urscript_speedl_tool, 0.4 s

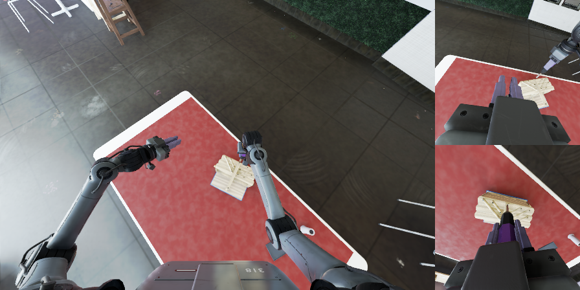R 150 788 250, 0 100 -1, 100 0 -5, 31. L -190 621 264, 60 53 60, 71 0 -71, 13. Base. Head 0 69. Camera 1125, 0 93 36, 100 0 0

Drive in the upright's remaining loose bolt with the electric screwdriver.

speedl(in_tool([-0.001, 0.003, 0.008, 0.02, 0.00, -0.21]), a=5) # right
rq_move(197) # right
speedl(in_tool([0.000, 0.000, 0.000, 0.00, 0.00, 0.00]), a=5) # left
rq_move(219) # left
set_base([0.000, 0.000, 0.000])
set_head([0.00, 0.00])
